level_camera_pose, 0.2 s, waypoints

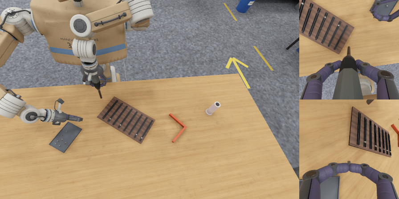R -279 805 312, 64 73 24, 76 -54 -37, 0, tips 0 -7 129, 0 6 130. L -186 643 434, 0 100 2, -100 0 -5, 23, tips 0 19 145, 0 -21 146. Base. Camera 1637, 11 86 49, 99 -12 0
R430701328564573524576446463000t500500500i500500500 L454661359500600502400500495023t500500500i500500500 B500500500

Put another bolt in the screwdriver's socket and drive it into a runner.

R435701333578557525558448437000t500503498i500495497 L453661359500600503400500495008t500477489i500534484
